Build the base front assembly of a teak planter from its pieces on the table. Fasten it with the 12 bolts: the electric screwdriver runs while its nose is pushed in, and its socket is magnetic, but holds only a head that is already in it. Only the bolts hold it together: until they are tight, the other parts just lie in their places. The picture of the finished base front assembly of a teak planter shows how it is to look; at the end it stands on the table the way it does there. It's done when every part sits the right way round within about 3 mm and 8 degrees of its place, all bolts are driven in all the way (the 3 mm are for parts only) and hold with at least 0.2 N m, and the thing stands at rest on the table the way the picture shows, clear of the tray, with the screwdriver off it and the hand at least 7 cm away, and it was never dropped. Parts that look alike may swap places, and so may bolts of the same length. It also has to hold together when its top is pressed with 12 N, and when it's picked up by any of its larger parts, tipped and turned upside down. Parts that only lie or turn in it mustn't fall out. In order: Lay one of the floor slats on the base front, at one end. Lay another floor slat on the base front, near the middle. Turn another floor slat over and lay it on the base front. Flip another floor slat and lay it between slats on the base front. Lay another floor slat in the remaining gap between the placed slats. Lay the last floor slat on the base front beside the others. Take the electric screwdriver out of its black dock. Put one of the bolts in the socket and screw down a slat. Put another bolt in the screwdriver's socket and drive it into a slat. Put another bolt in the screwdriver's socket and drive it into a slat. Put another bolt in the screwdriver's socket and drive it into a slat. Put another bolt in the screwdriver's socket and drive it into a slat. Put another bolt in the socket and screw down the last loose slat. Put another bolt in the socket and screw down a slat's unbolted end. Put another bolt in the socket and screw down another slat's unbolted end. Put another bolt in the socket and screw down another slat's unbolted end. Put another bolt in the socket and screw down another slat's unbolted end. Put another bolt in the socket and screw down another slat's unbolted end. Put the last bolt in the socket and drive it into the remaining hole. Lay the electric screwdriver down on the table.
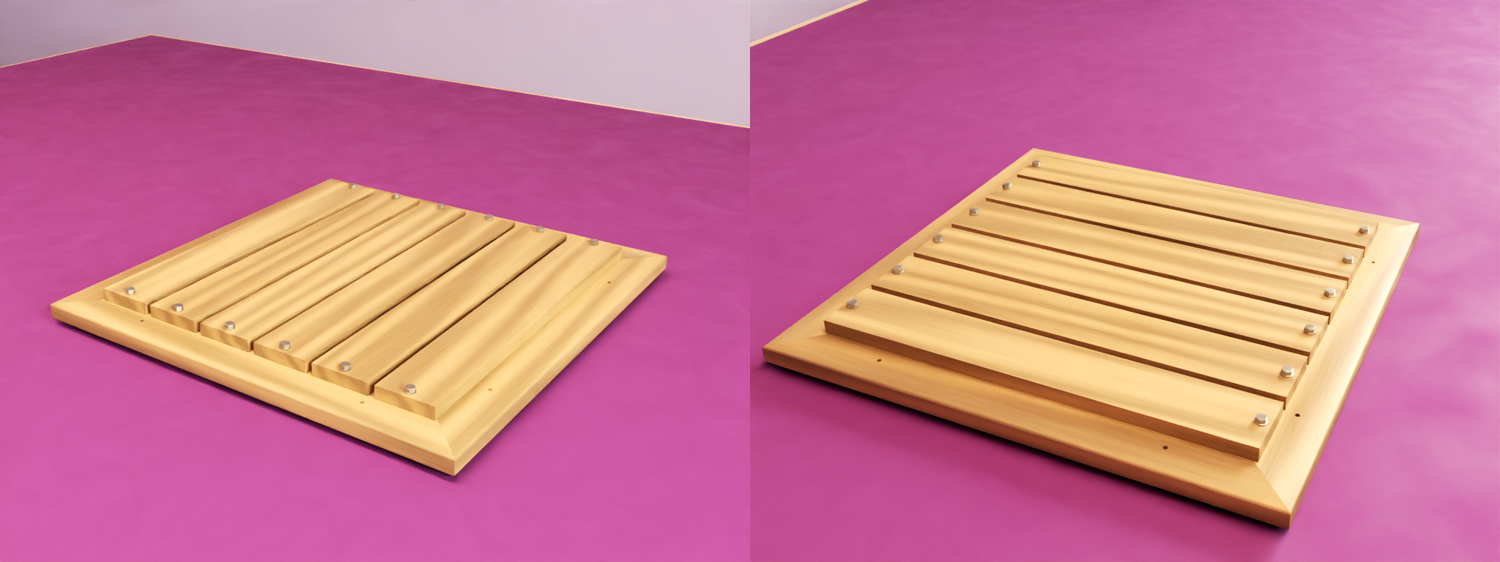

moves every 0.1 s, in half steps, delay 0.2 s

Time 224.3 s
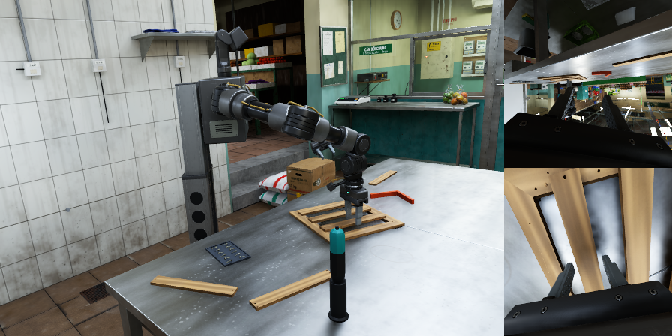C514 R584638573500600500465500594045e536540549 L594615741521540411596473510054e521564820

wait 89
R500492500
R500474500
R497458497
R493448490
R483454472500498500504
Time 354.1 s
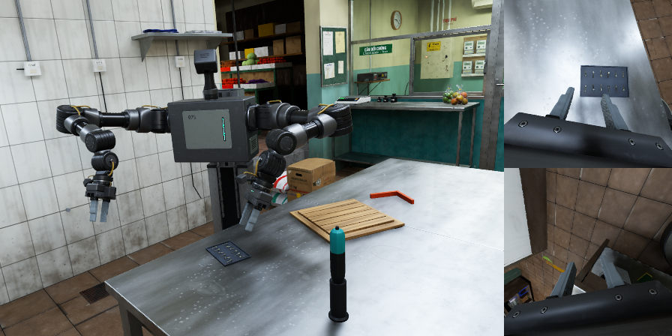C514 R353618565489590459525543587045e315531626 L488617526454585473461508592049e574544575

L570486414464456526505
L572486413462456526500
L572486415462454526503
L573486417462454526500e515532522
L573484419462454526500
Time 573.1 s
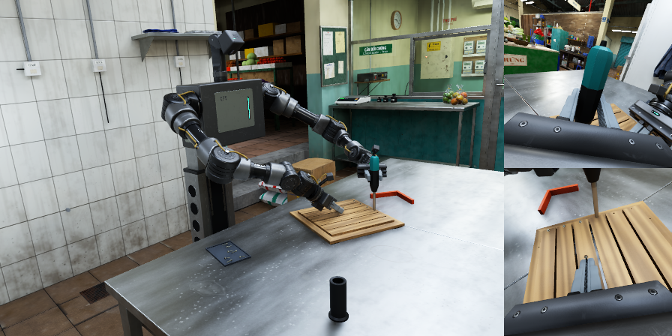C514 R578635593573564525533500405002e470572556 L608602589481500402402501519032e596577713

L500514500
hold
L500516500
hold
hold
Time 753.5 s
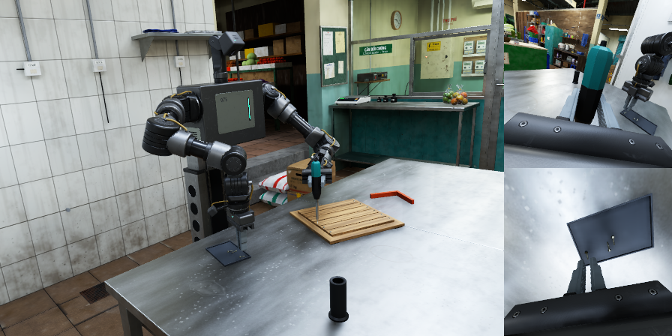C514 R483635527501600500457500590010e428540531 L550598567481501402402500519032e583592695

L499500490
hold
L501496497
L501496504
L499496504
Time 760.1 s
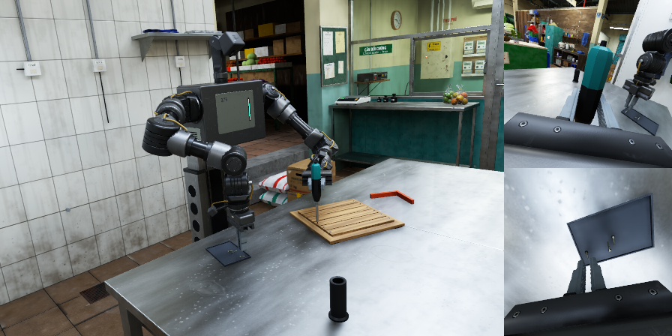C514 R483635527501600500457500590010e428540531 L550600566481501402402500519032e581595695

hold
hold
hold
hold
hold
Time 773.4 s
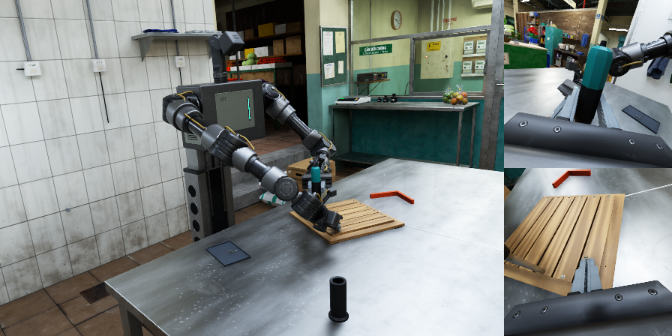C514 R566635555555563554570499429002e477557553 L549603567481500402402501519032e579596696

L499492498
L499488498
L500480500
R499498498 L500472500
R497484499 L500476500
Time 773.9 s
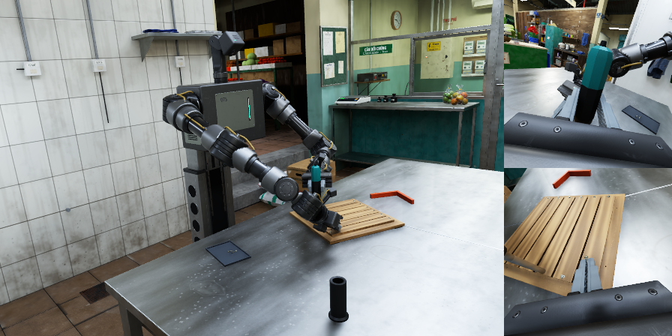C514 R566635555555563554570500429002e477557553 L549600566481501402402500519032e580595696

R497470505499502498500 L498468507
R493464517503506495500 L494456523
R483466534509510487500 L493446540
R473472554512516479500 L491438551
R467478569517522474500 L491438553
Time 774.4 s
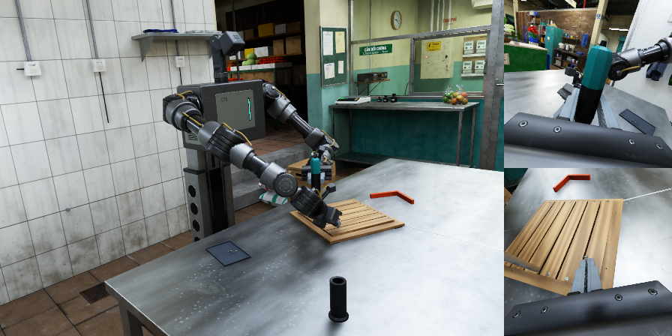C514 R565629557558562553568499427002e470551546 L549592569481501402402500519032e584592699

R462478579520526469500e402540467 L491438551
R457478584523528466500 L491444545
R456476587522528464500 L491456538
R458478582521526466500 L494472529
R464482572520524469500 L497492518
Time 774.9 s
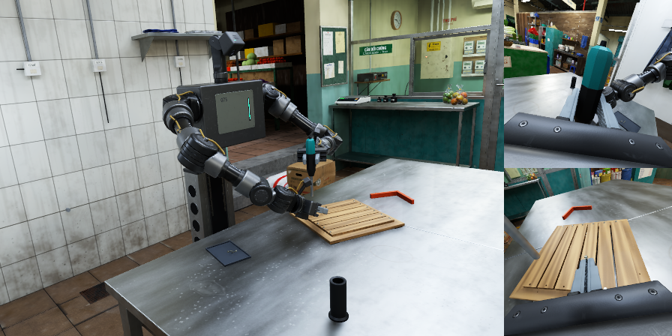C514 R556623575581536546550497414002e446562539 L547577582481501402402500519032e590587707

R470486558517520474500 L497508509
R477492541511514480500e475550522 L499518504
R487494525507508487500 L501518502
R495498512503504495500 L500510500
R499500504
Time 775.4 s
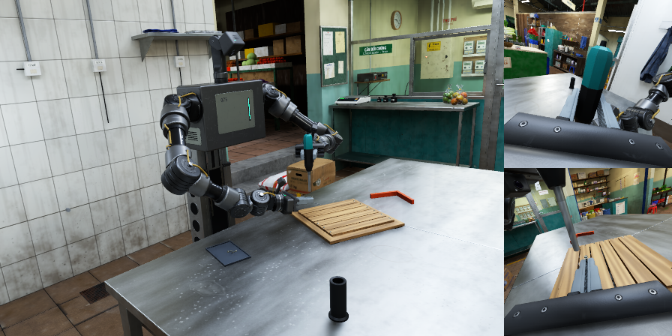C514 R548619590593511534534500406002e436576544 L546578585481501402402500519032e589588710

hold
hold
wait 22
L500500500
L501504502
L501504502
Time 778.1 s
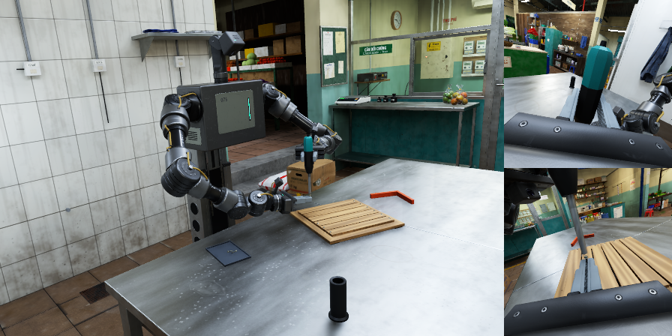C514 R548619591594510533533500406002e436576544 L546579585481501402402500519032e589589709

L500504500
L500504500
hold
hold
hold
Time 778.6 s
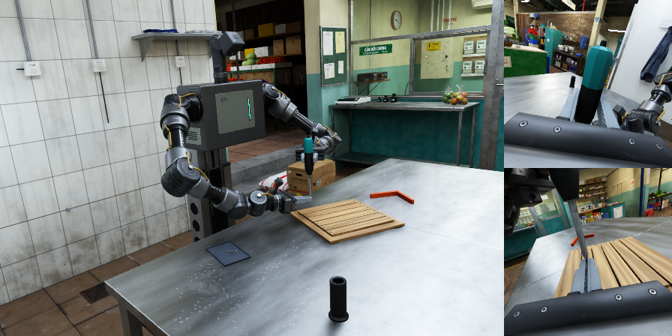C514 R548619591594510533533500406002e436576544 L546580585481501402402500519032e588589710

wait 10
L498500501
L500504500
L500508500
L500512500
L498514501
L498512501
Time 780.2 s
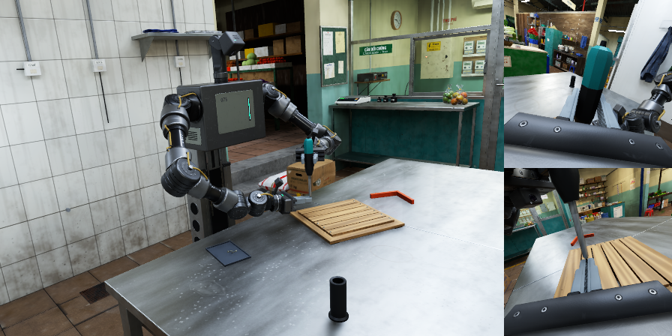C514 R548619591594511532533500405002e436576544 L546581585481500402402500519032e588590710

L498510501
hold
hold
L498500501
L498496501
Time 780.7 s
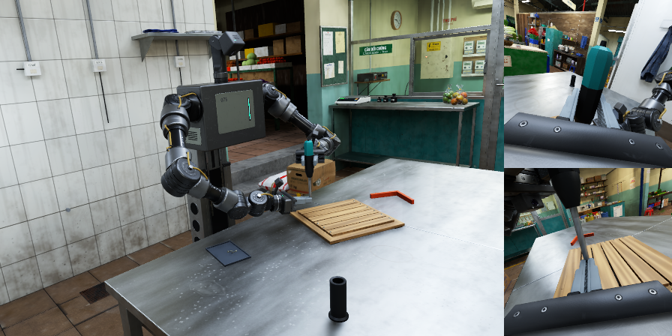C514 R548619591594511532533500405002e436576544 L546583585481500402402500519032e587590710

L498494501
L498496501
hold
hold
hold
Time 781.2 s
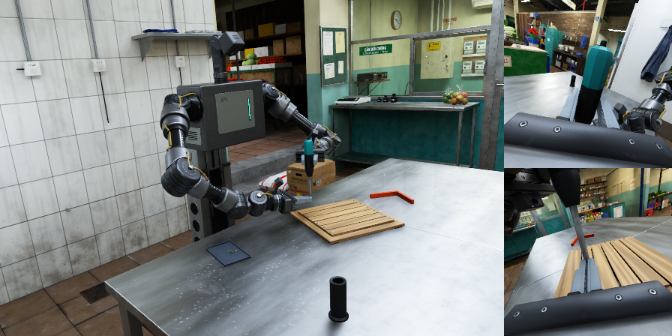C514 R548619591594510533533500406002e436576544 L546582585481501402402500519032e588590710

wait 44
R500498500499500498515
R500500500500500500508
hold
hold
hold
R489498497 L501492502
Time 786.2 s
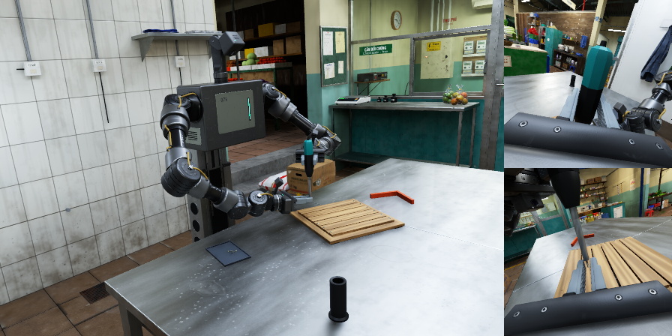C514 R548619591594510533533500406010e436576544 L546582585481501402402500519032e587590710

R472496492 L501484502
R461494481499500503500 L499484498
R456494467498500507500 L498492492
R471494448495502516500 L498506486
R495496435492504528500 L500522481
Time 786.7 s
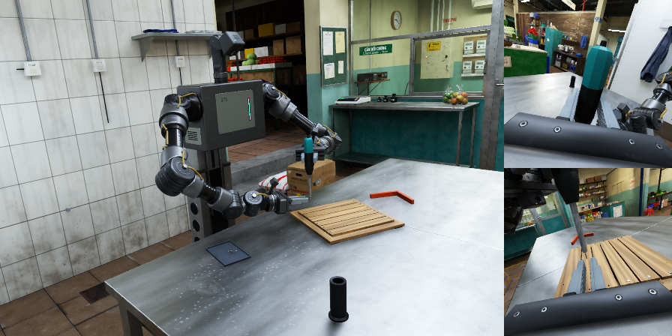C514 R541618587594513532533500405010e429573542 L546580585481501402402500519032e588589709

R513494419489506539500 L499538477
R519494406488506548500e529392464 L501548475
R520492402486506548500 L497550478
R519490406484506545500 L499546484
R512494425488506537500 L498536492
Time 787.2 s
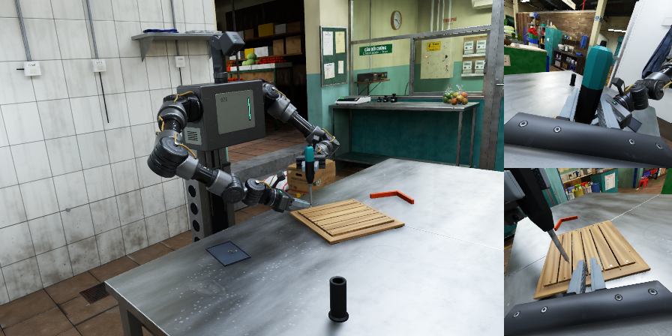C514 R543617566585546525528501404010e432551534 L546589579481500402402500519032e584594706

R508494445492504528500 L499528498
R503498470495502516500 L501516502
R500498487496502508500 L500506500
hold
R501498502 L498498501
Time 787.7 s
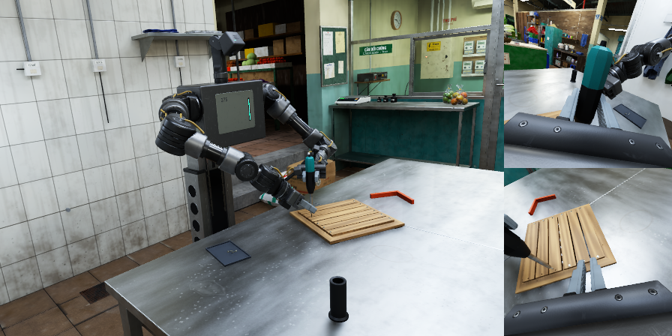C514 R545616553575564519525500403010e439540533 L546596578481501402402500519032e581596706

R501498502
hold
hold
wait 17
L499502498
L499504498
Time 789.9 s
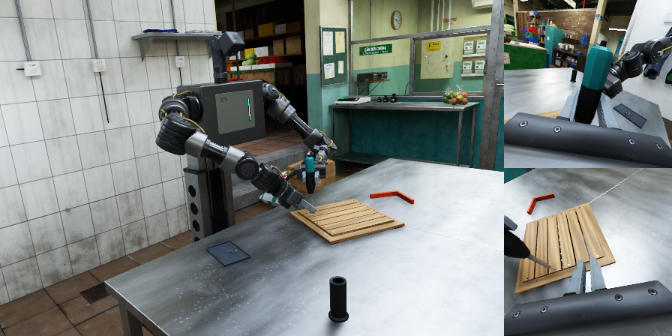C514 R545616553574564519525500403010e439539533 L546596578481501402402500519032e581596706

L500504500
L500504500
L500504500
L498504501
L498502501
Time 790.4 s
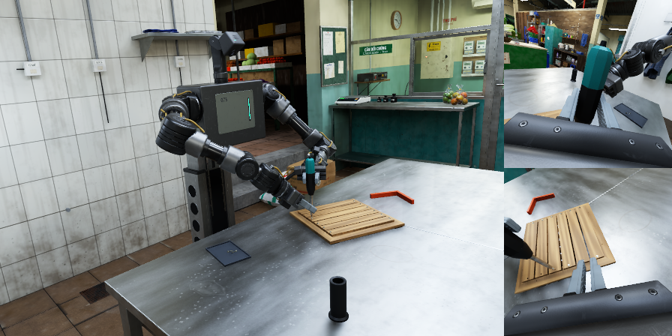C514 R545616553574564519525500403010e439539533 L546598577481501402402500519032e581597705

hold
hold
L500504500
hold
hold
hold
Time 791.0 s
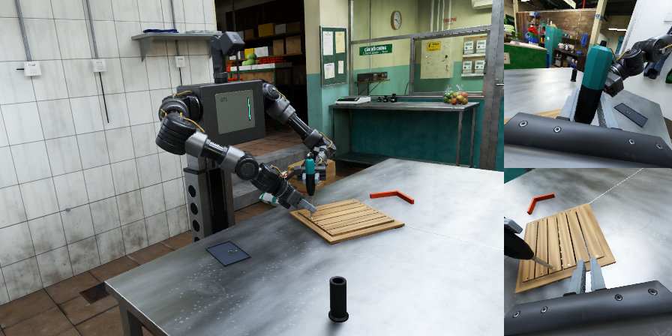C514 R545616553574564519525500403010e439539533 L546598578481500402402500519032e581597705

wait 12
L499502503
hold
hold
hold
hold
L501504502
L501506502
L501508502
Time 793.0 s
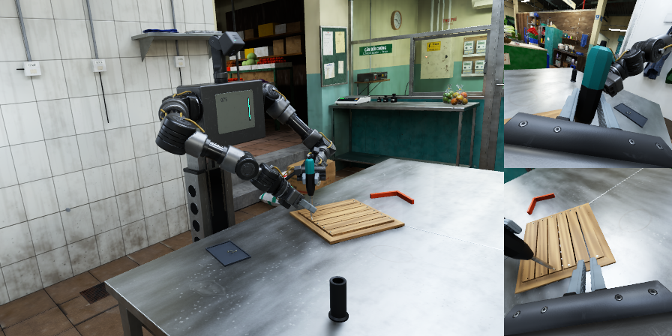C514 R545616553574564519525500403010e439539533 L546598578481500402402500519032e581597706

hold
L498508501
hold
hold
hold
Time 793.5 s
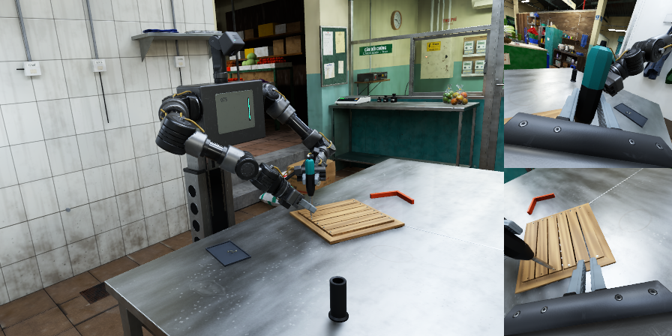C514 R545616553575564519525500403010e439539533 L546598578481500402402500519032e580597706

hold
hold
hold
hold
hold
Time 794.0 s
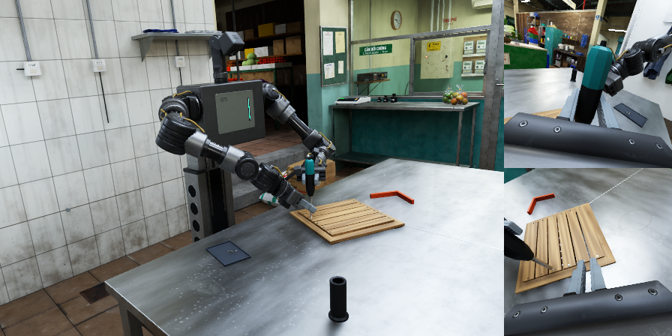C514 R545616553574564519525500403010e439539533 L546598578481500402402500519032e580598706

hold
hold
hold
hold
hold
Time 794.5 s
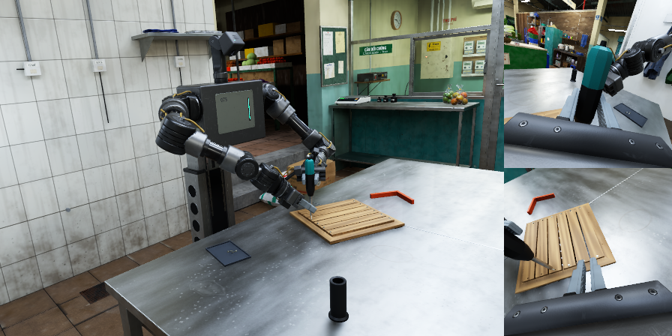C514 R545616553574564519525500403010e439539533 L546598578481500402402500519032e580598706

L503500501
L503494501
L503494503
L504496507
hold
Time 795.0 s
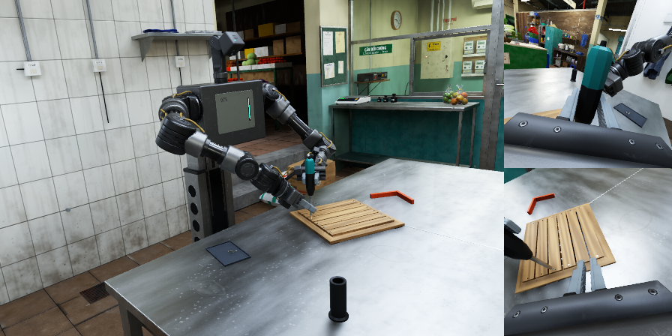C514 R545616553574564519525500403010e439539533 L546598578481501402402500519032e581597706

hold
hold
L500498500
hold
hold
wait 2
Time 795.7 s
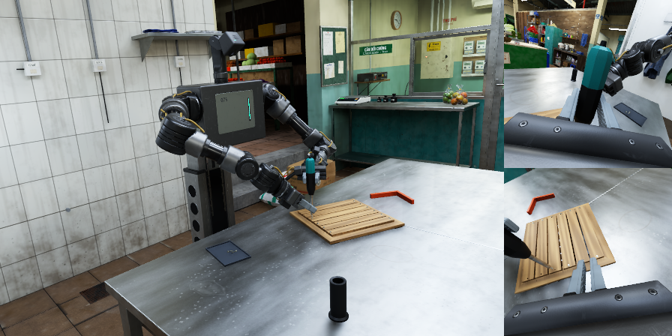C514 R545616553574564519525500403010e439539532 L546598579481501402402500519032e581597707

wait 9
L498496501
L497494497
L496494495
L498496492
hold
L497498499
Le503496497
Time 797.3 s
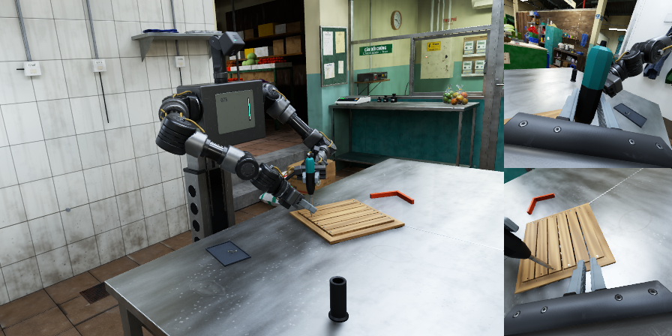C514 R545616553574564519525500403010e439539533 L546597578481501402402500519032e581597706

hold
hold
hold
hold
hold
hold
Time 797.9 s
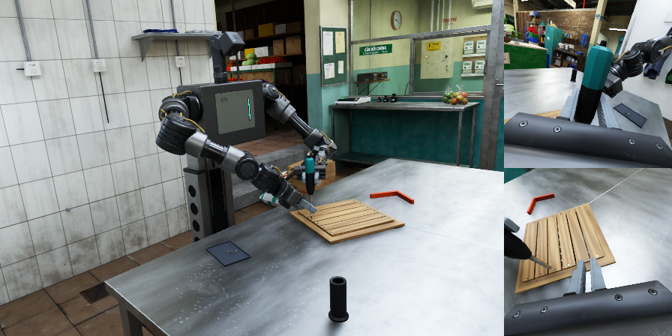C514 R545616553574564519525500403010e439539533 L546597578481501402402500519032e581596705

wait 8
L500498500
hold
hold
L500500500
L500502500
L500504500
L498504501
L498504501
hold
hold
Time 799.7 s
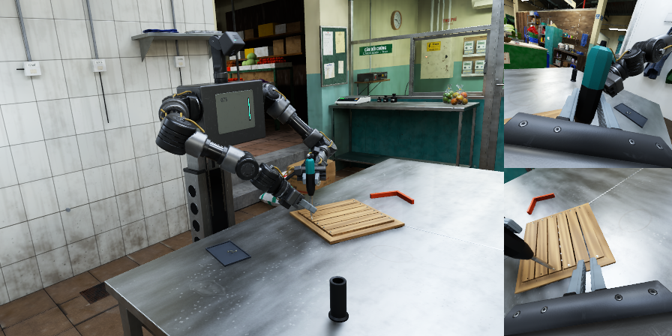C514 R545616553574564519525500403010e439539533 L546598577481500402402500519032e581596705

L500504500
hold
hold
hold
hold
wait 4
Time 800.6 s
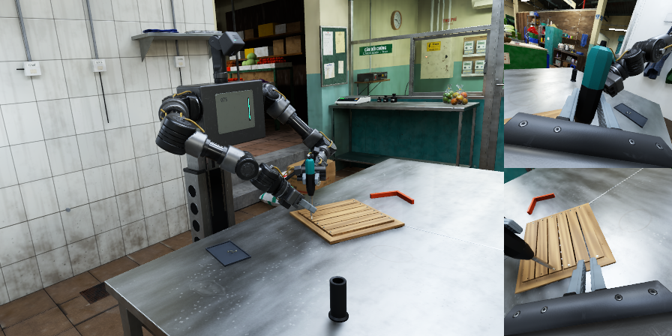C514 R545616553574564519525500403010e439539533 L546598577481500402402500519032e581597705

hold
hold
hold
hold
hold
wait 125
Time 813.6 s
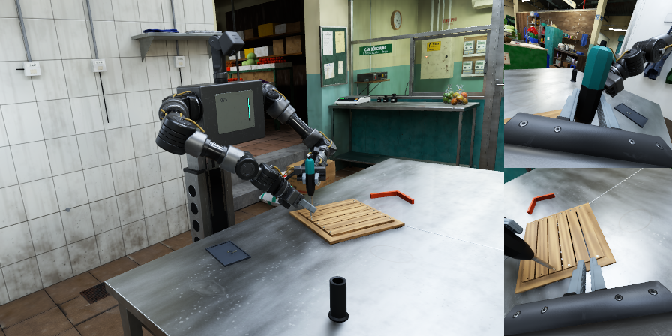C514 R545616553574564519525500403010e439539533 L546598577481500402402500519032e581597705

hold
hold
hold
hold
hold
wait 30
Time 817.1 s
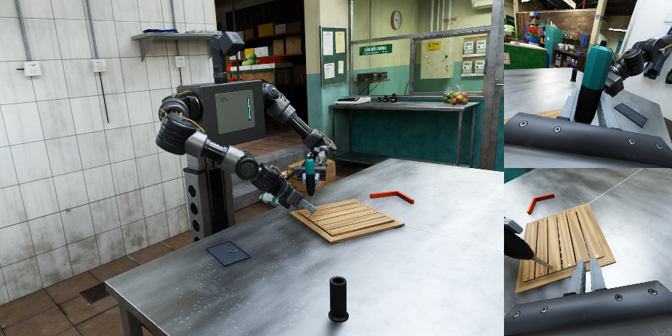C514 R545616553574564519525500403010e439539533 L546598577481500402402500519032e581597705

hold
hold
hold
hold
hold
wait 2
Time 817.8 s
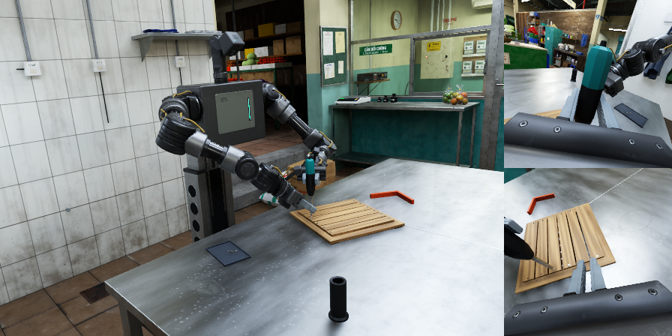C514 R545616553574564519525500403010e439539533 L546598577481500402402500519032e581597705

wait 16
L500502500
L500500500
L500498500
L500496500
L497496499
hold
L497498499
hold
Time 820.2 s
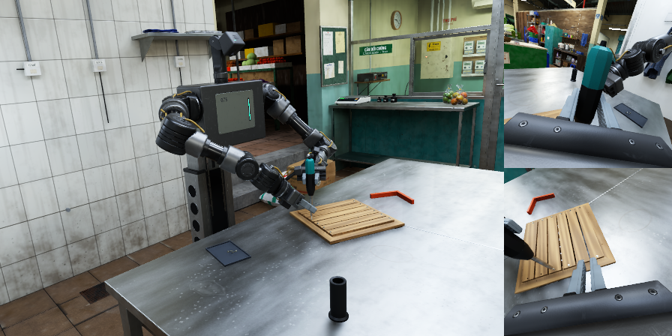C514 R545616553574564519525500403010e439539533 L546598577481501402402500519032e581596705

L500502500
hold
L500504500
hold
hold
hold
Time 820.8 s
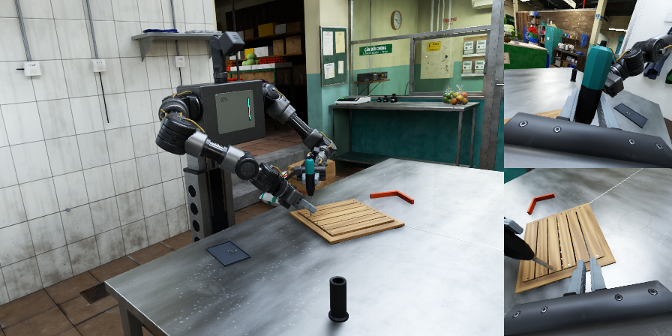C514 R545616553574564519525500403010e439539533 L546598577481500402402500519032e581597705

hold
hold
hold
hold
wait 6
L499496503
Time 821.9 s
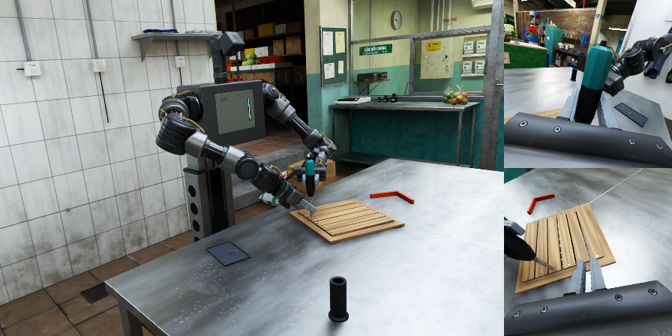C514 R545616553574564519525500403010e439539533 L546599577481501402402500519032e581597705

hold
hold
hold
hold
hold
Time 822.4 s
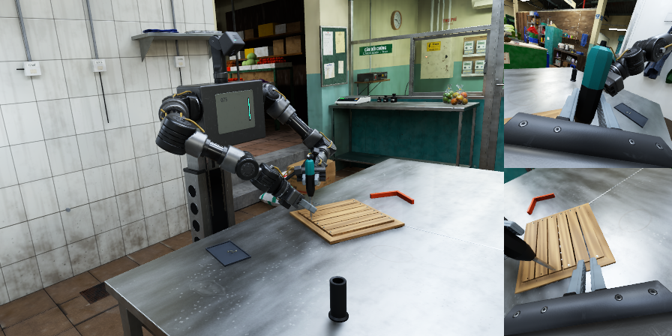C514 R545616553574564519525500403010e439539533 L546599577481500402402500519032e581597705

hold
hold
hold
hold
hold
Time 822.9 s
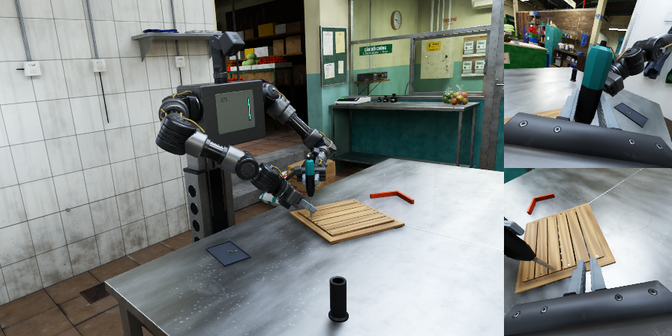C514 R545616553574564519525500403010e439539533 L546599577481500402402500519032e581597705

hold
hold
hold
hold
hold
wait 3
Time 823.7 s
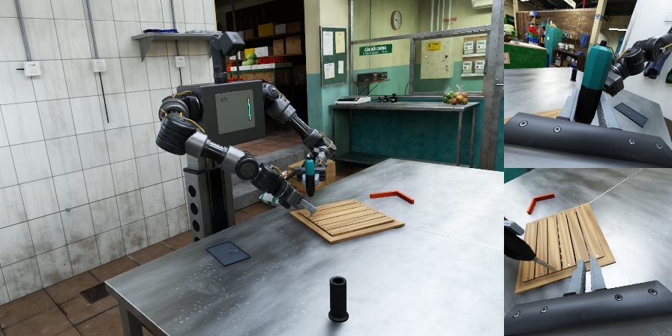C514 R545616553574564519525500403010e439539533 L546599577481501402402500519032e581597705

hold
hold
hold
hold
hold
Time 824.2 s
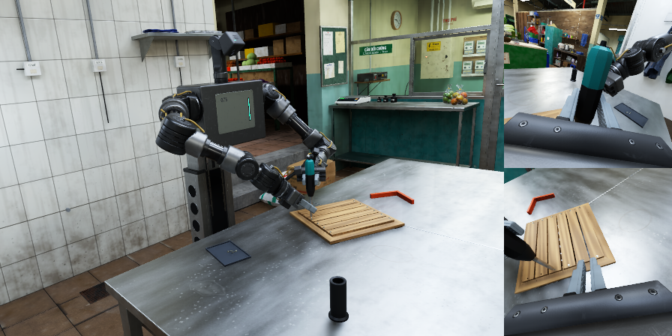C514 R545616553574564519525500403010e439539533 L546599577481500402402500519032e581597705

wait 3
L500500500
hold
L500502500
L500502500
L500502500
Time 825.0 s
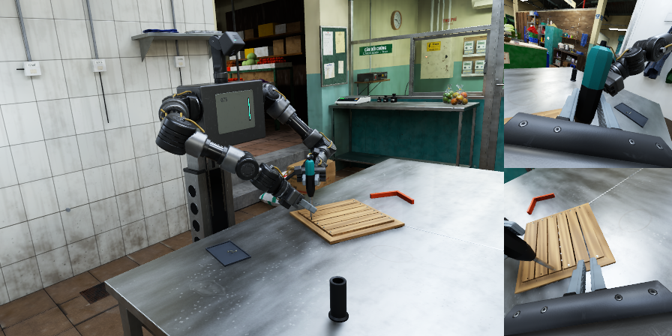C514 R545616553574564519525500403010e439539533 L546599577481501402402500519032e581597705

L502502499
L500502500
hold
L498500501
L498502501
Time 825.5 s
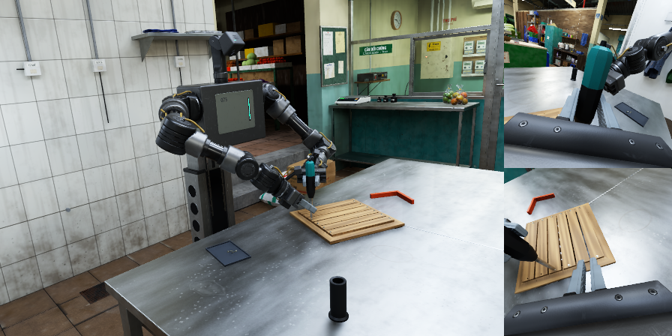C514 R545616553574564519525500403010e439539533 L546600577481501402402500519032e580597705

hold
L501502502
hold
hold
hold
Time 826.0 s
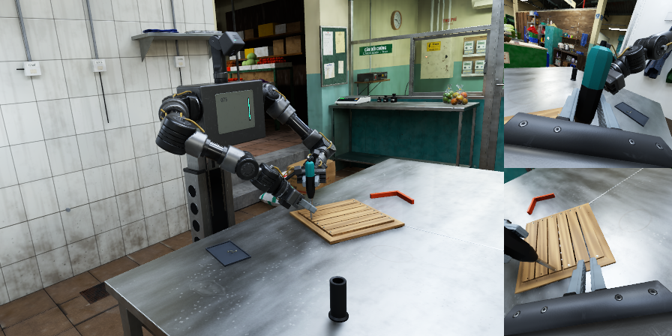C514 R545616553574564519525500403010e439539533 L546600577481500402402500519032e580597705

hold
Le487514504
hold
hold
L500500500
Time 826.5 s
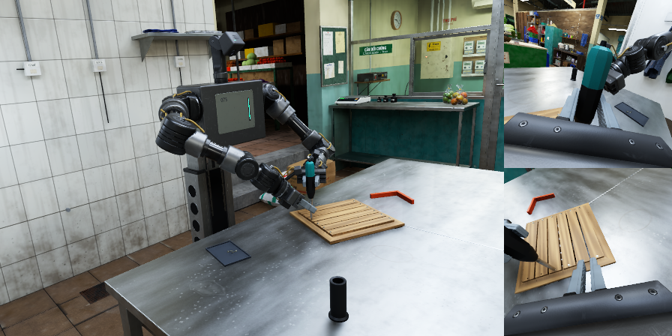C514 R545616553574564519525500403010e439539533 L546600577481500402402500519032e578599705

hold
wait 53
L500502500
L500506500
L500508500
L499508498
